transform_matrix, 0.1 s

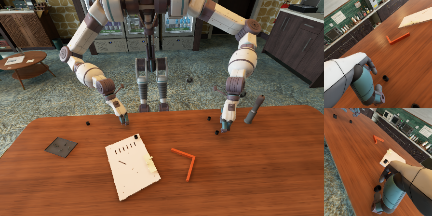R 455 -191 772, 0 0 -100, 85 52 0, 23, tips 24 28 134, 25 89 135, 8 54 94. L 577 413 814, 0 0 -100, -97 26 0, 23, tips 24 -28 133, 25 -88 135, 9 -54 93. Base. Camera 1112 38 1487, -73 3 -68, 5 100 -2
right matrix: -0.521 0.854 0.004 0.455 0.854 0.521 -0.002 -0.191 -0.004 0.002 -1.000 0.772; gripper: 0.023; thumb: 0.024 0.028 0.134; index: 0.025 0.089 0.135; middle: 0.008 0.054 0.094
left matrix: -0.258 -0.966 0.002 0.577 -0.966 0.258 -0.001 0.413 0.000 -0.002 -1.000 0.814; gripper: 0.023; thumb: 0.024 -0.028 0.133; index: 0.025 -0.088 0.135; middle: 0.009 -0.054 0.093
base: 0.000 0.000 0.000

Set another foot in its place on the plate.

right matrix: -0.521 0.854 0.006 0.454 0.854 0.521 -0.002 -0.191 -0.005 0.004 -1.000 0.764; gripper: 0.024; index: 0.024 0.088 0.135
left matrix: -0.258 -0.966 0.002 0.577 -0.966 0.258 -0.001 0.413 0.001 -0.002 -1.000 0.813
